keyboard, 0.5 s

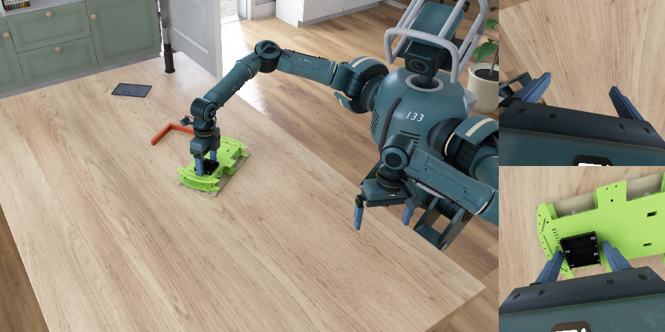R -139 957 1238, -1 100 0, 44 1 90, 74. L 317 823 842, 0 100 0, -99 0 -13, 110. Base. Camera 1017, 0 61 79, 100 0 0

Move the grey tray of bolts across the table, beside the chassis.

R> r62 s1
